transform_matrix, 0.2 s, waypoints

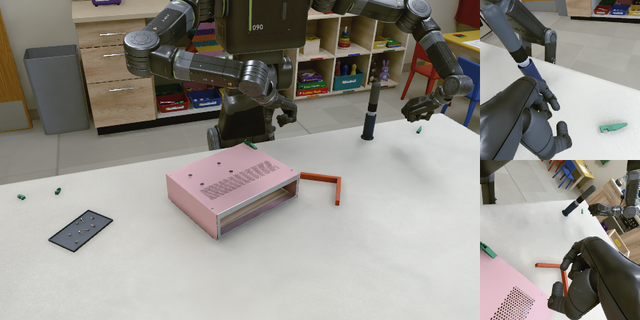R 363 -79 209, 5 7 -100, -46 88 4, 10, tips 17 29 106, 18 65 107, 6 43 73, -10 40 66, -21 39 59. L 224 543 86, -26 27 -93, 63 78 5, 9, tips 17 -30 106, 18 -65 107, 7 -44 74, -10 -40 66, -21 -39 60. Base. Camera 1395 -541 792, -81 27 -52, 32 95 0
right matrix: -0.884 -0.464 0.050 0.363 -0.460 0.885 0.072 -0.079 -0.078 0.041 -0.996 0.209; gripper: 0.010; thumb: 0.017 0.029 0.106; index: 0.018 0.065 0.107; middle: 0.006 0.043 0.073; ring: -0.010 0.040 0.066; little: -0.021 0.039 0.059
left matrix: -0.732 0.629 -0.263 0.224 0.570 0.776 0.269 0.543 0.373 0.047 -0.927 0.086; gripper: 0.009; thumb: 0.017 -0.030 0.106; index: 0.018 -0.065 0.107; middle: 0.007 -0.044 0.074; ring: -0.010 -0.040 0.066; little: -0.021 -0.039 0.060
base: 0.000 0.000 0.000

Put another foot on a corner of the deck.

right matrix: -0.862 -0.502 0.073 0.406 -0.497 0.864 0.081 -0.066 -0.104 0.034 -0.994 0.230; gripper: 0.000; thumb: 0.018 0.035 0.104; index: 0.019 0.058 0.105; middle: 0.006 0.043 0.071; ring: -0.010 0.040 0.063; little: -0.021 0.039 0.057
left matrix: -0.618 0.742 -0.259 0.205 0.673 0.670 0.313 0.574 0.406 0.019 -0.914 0.071; thumb: 0.018 -0.029 0.106; index: 0.018 -0.064 0.108; little: -0.021 -0.039 0.059
